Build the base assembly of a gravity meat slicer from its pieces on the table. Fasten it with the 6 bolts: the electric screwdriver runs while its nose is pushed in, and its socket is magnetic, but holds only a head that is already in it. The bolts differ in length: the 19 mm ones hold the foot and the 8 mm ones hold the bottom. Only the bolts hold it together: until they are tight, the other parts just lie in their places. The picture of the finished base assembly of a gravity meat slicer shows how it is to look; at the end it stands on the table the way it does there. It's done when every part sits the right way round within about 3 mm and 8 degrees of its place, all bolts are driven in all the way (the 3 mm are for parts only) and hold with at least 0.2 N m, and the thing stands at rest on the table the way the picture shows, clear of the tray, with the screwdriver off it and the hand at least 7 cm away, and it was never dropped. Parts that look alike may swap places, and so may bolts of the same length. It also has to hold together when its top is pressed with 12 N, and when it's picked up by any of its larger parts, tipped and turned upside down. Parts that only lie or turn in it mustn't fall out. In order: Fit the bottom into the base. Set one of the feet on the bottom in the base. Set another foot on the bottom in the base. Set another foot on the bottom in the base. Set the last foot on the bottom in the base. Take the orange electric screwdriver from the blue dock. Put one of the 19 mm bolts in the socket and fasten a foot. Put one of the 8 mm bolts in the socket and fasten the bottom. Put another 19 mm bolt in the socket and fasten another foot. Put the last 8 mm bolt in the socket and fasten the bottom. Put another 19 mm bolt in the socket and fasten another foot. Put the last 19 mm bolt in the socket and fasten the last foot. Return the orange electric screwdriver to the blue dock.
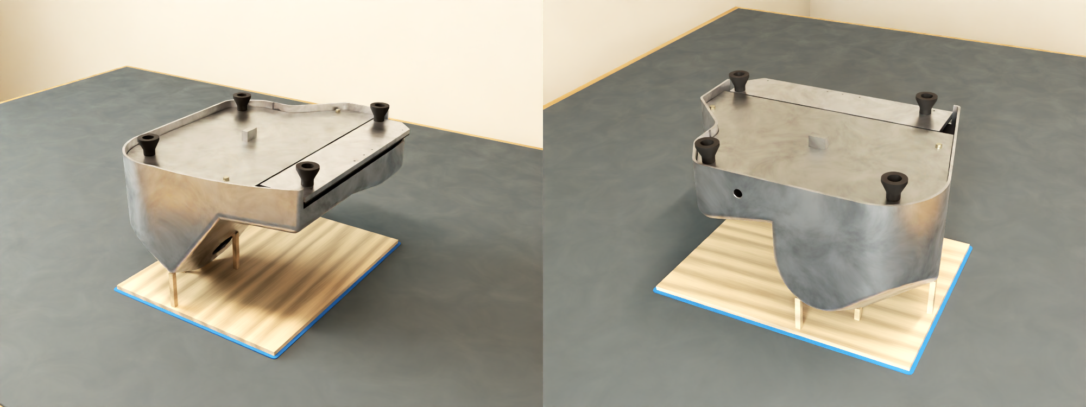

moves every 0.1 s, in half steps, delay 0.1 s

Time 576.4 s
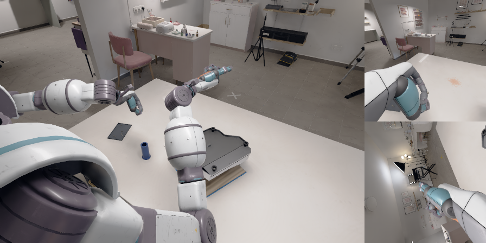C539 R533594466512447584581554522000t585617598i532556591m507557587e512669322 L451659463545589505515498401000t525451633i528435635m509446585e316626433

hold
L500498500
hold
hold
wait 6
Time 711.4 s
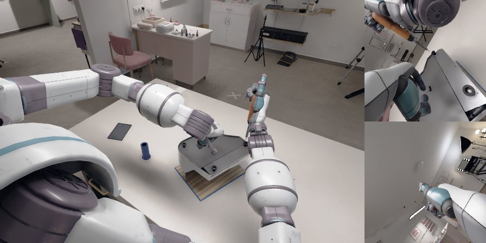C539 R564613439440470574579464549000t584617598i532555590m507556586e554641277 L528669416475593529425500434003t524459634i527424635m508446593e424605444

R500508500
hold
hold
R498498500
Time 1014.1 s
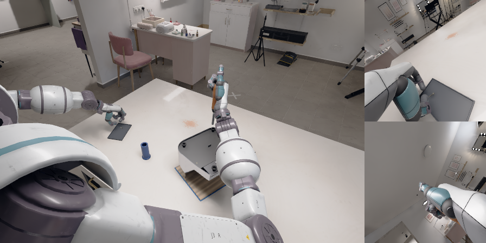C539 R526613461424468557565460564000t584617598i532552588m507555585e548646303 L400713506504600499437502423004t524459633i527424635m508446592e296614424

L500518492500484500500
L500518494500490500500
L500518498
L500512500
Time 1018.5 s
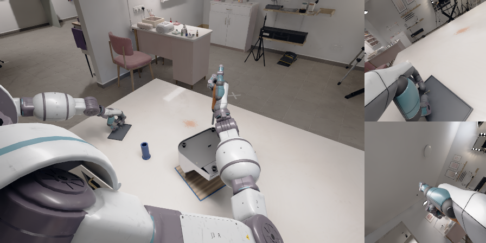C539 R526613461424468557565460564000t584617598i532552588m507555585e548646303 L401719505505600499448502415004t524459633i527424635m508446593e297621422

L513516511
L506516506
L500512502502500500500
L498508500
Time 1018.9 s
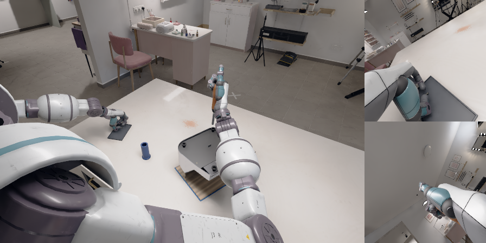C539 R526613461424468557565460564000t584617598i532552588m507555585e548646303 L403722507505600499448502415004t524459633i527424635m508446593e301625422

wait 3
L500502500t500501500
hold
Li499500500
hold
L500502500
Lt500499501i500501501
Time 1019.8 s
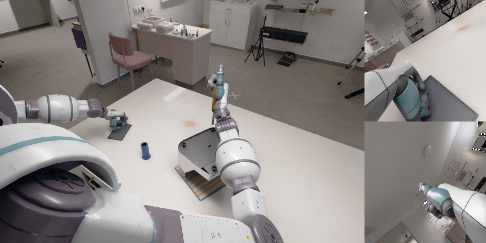C539 R526613461424467557565460564000t584617598i532552588m507555585e548646303 L403723507505600500448503415004t524460633i526424635m508446593e301625422

Lt500495500i500504500
hold
Lt500496500i501505500
Lt500497500i500504500
Li500504501
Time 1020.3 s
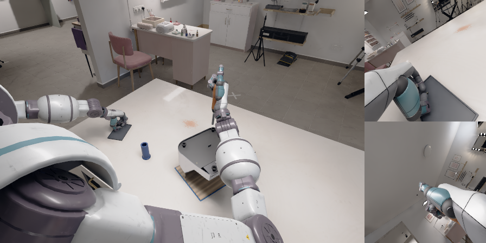C539 R526613461424467557565460564000t584617598i532552588m507555585e548646303 L403723507505600500448503415000t524455633i527429635m508446593e301625422

Lt500497500i500504500
Lt500497500i500504500
Lt500496500
L500496500t500496500
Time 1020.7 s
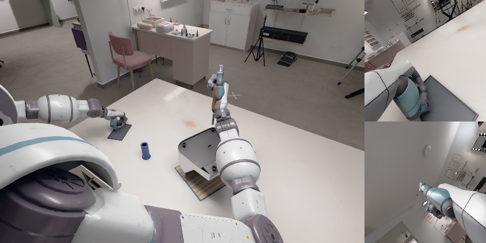C539 R526613461424467557565460564000t584617598i532553588m507555585e548646303 L403723507505600500448503415000t524452633i528433635m508446593e301625422

Lt500500499i500501500
L500504500t501498498i501504498m500500498
Lt501497498i501505497m501500496
hold
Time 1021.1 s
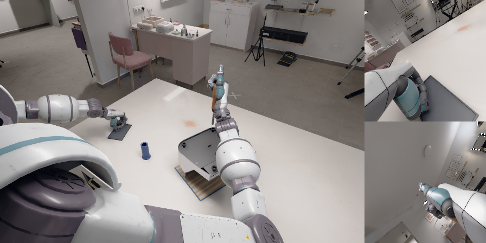C539 R526613461424467557565460564000t584617598i532552588m507555585e548646303 L403723507505600500448503415000t524451632i528434635m508446591e301625422

Lt500498499i500503499m500500496
L500500500m500500496
L500496500m500500496
L500494500m500500497
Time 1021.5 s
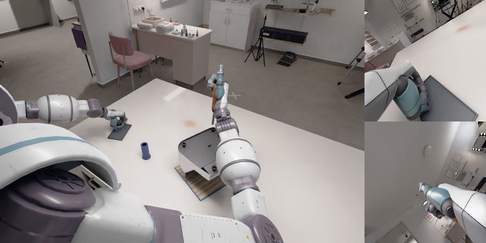C539 R526613461424468557565460564000t584617598i532552588m507555585e548646303 L403723507505600500448503415000t524451632i528435635m509446586e301625422

L500490500
L500486500
L500482500
L500480500
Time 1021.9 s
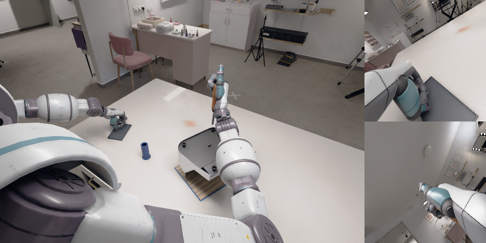C539 R526613461424467557565460564000t584617598i532553588m507555585e548646303 L403720507505600500448503415000t524451632i528435635m509446584e300624422

L500482500
L498488500
L500492500
L500496500
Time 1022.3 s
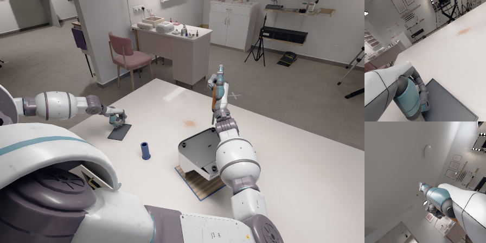C539 R526613461424467557565460564000t584617598i532552588m507555585e548646303 L403717507505600500448503415000t524451632i528435635m509446584e299622423

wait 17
Lt501497499
hold
hold
hold
hold
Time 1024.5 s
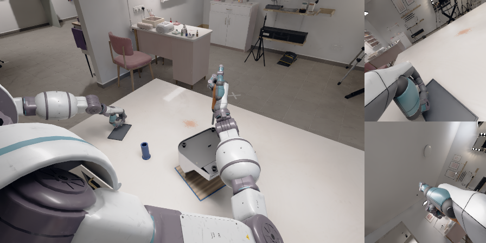C539 R526613461424468557565460564000t584617598i532552588m507555585e548646303 L403717507505600500448503415000t524451633i528435635m509446584e299622423

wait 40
R496496498 L500498500
R492492495502500498500 L500494498
R485484487506500500500 L504486494498500498500
R475476480510500499500 L507476488496500496500
R464466474514498499500 L513464479492498495500
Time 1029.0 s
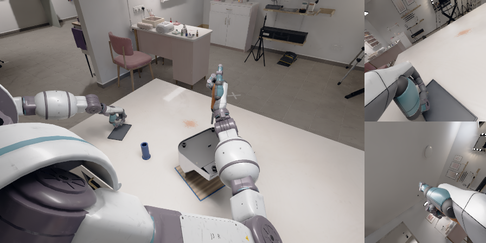C539 R525612460424466556565459563000t584617598i532552588m507555585e547647303 L404716507506600499448502415000t524451633i528435635m509446584e298621423

R456456467518498499500 L516452471489496491500
R447452459522498501500 L522442465487496489500e482462505
R441446454524498503500 L527434456483496487500
R435442452526498504500 L531426450481496485500
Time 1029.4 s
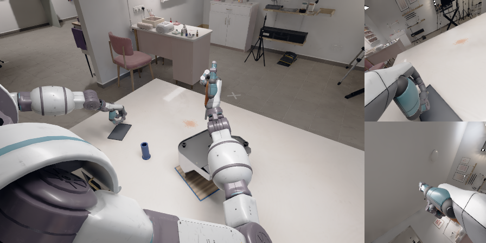C539 R516603453424459551565451558000t584617598i532552588m507555585e543652301 L408706501512599493450500413000t524451633i528435635m509446584e295616423

R431442452524498507500 L533426444479496483500
R431442450523496511500 L535424444479496483500
R431442448521496513500 L537424446477498483500
R431442448517498515500 L541424445477502481500
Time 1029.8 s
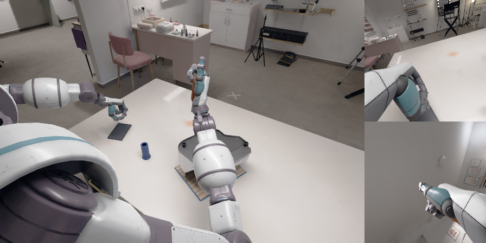C539 R502590441426447541567445550000t584617598i532552588m507555585e533661300 L415690489524595480453493412000t524451633i528435635m509446584e291607423

R433442448515500519500 L545422447477506481500
R431440448513500523500 L545424445477510481500
R429442450510500525500 L545426445477514481500
R431442452508500526500 L545426445477518479500
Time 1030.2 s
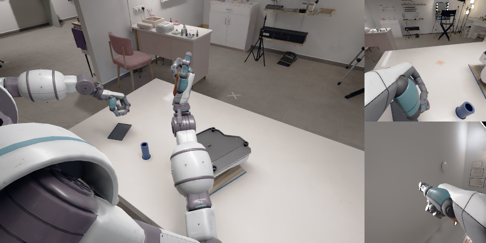C539 R487577430435433535575450544000t584617598i532552588m507555585e515673301 L425673476535587464448485416000t524451633i528435635m509446584e290602424

R439444456507502524500 L545426445477520481500
R448452463507502522500 L543432447479522483500
R460460468505500518500 L541436451481520483500
R468470476503500514500 L535446456481518485500
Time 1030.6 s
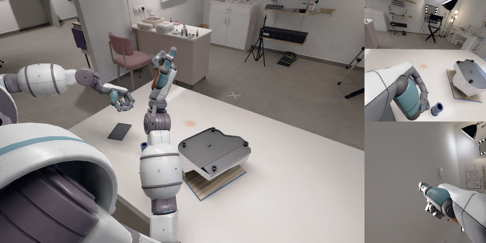C539 R475565420448420532583462541000t584617598i532552588m507555585e486684304 L434657464539575446435481426000t524451633i528435635m509446584e292603426

R479478483503500510500 L530454464485516489500
R487486491502500506500 L522464473489512491500
L515476483492508493500
L509488489
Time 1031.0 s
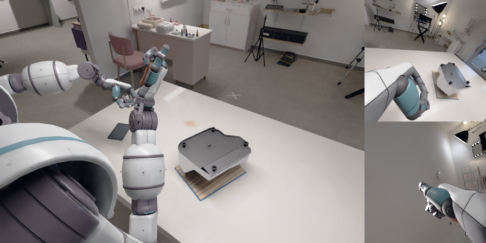C539 R470560416455416531586469540000t584617598i532552588m507555585e471687306 L441647455538566435426480436000t524450633i528435635m509446584e295607427

R500500500 L506496496496502498500
L502498498
hold
hold
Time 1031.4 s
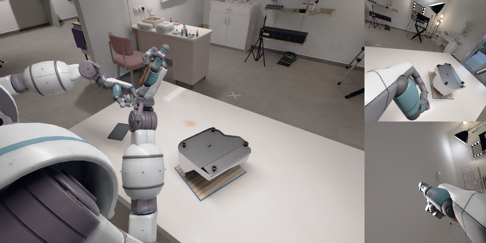C539 R470560416455416531586469540000t584617598i532552588m507555585e471687306 L442645453538563432424479438000t524450632i528435635m509446584e296609428

hold
hold
hold
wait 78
R496504502502500500500 L502496496500502500500
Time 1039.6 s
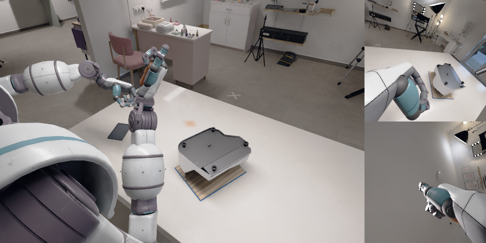C539 R470560416455416531586469540000t584617598i532552588m507555585e471687306 L442645453538563432424479438000t524450632i528435635m509446584e296609428

R492510506 L505492492498504500500
R485522513502496498500 L511486487496508502500
R479534519504494496500 L515480483496512502500
R477540523504494496500 L517476481494512502500
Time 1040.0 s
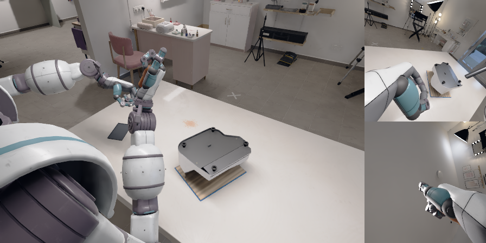C539 R467564418454416529585467541000t584617598i532552588m507555585e473686305 L443643451535562429422478442000t524450632i528435635m509446584e298610429

R476542526504492496500 L519474479494512504500
R477534521504494496500 L515474481494510504500e527504518
R483522513502496496500 L513474481496510502500
R490510507 L511478485496508500500
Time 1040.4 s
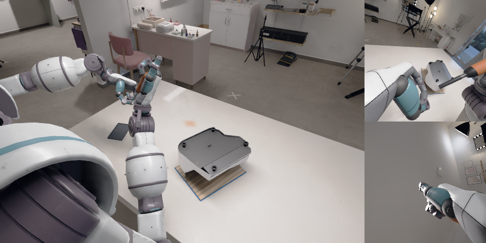C539 R463572423451416524583464544000t584617598i532552588m507555585e481685306 L447637447527560425418473449000t524450632i528435635m509446584e304612432

R496502500 L509486487
L507490492
L504492496
L502494498
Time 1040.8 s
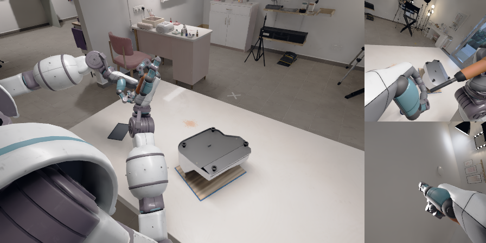C539 R462573423450417524582464544000t584617598i532552588m507555585e482685306 L448634445525559423417473452000t524450632i528435635m509446584e306613434

hold
hold
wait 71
L500498498
L500496496500498500500
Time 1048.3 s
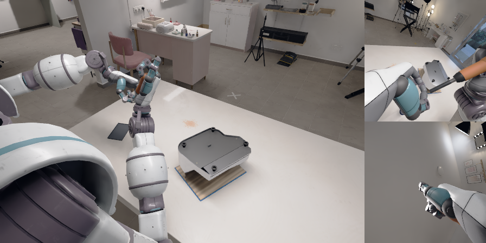C539 R462573423450417524582464544000t584617598i532552588m507555585e482685306 L449634444525559423417473452000t524450632i528435635m509446584e307613434

L502494496
L502496496
L502496496
hold
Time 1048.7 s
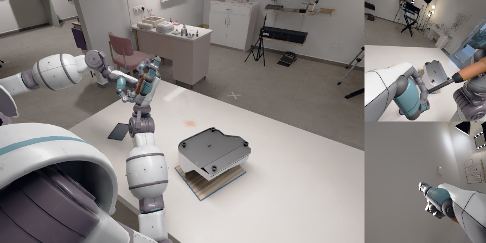C539 R462573423450417524582464544000t584617598i532552588m507555585e482685306 L449633444526559423417473451000t524450632i528435635m509446584e306612434

hold
R498498500 L502500500
hold
L500498500
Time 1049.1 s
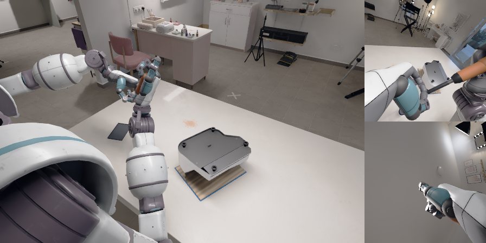C539 R462573423450417524582464544000t584617598i532552588m507555585e482685306 L449632443526559423417473451000t524450632i528435635m509446584e306612434

hold
L500498498
hold
L500498498
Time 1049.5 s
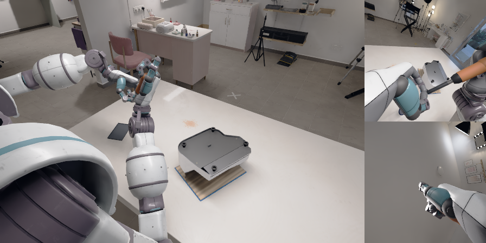C539 R462573423450417524582464544000t584617598i532552588m507555585e482685306 L449632443526559423417473451000t524450633i528435635m509446584e306612434

hold
R500498500502500500500
Lt501497498i501504498m500499498
L502500500t501496498m500499497
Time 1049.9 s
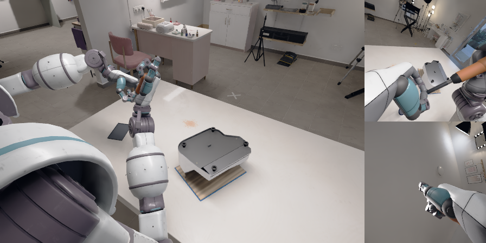C539 R462573423450417524582463544000t584617598i532552587m507555585e482685306 L449632443526559423417473451000t524450633i528435635m509446584e306612434

hold
Lm500499497
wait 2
Lm500500499
hold
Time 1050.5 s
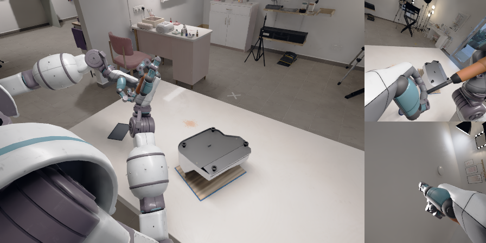C539 R462573423450417524582463544000t584617598i532552587m507555585e483685306 L450632443526559423417473451000t525450633i528435635m509444579e307612434

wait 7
Lt500497499i500502499
Lt500498499m500500501
L498502500m500501502
L496506502i500501499m500501504
L496508504t500499500m500501504
L496510506m500500504
L496508506i500501500m500500503
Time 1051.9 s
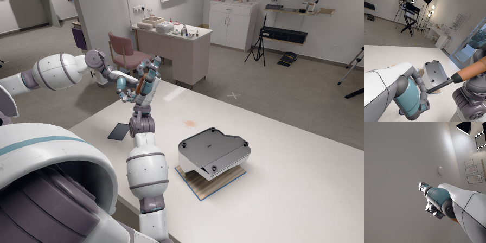C539 R462573423450417524582463544000t584617598i532552587m507555585e483685306 L449633444526559423417473451000t524451633i528435635m509445582e306612434

L496506504
Lm500500502
hold
hold
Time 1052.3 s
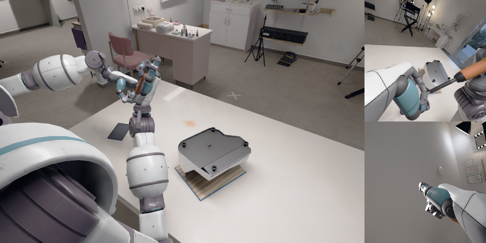C539 R462573423450417524582463544000t584617598i532552587m507555585e483685306 L448634445526559423417473451000t524451633i528435635m509445586e306612433

Lm500500501
hold
hold
hold
Lm500500501
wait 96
L500502500
Lt500499500i500501500
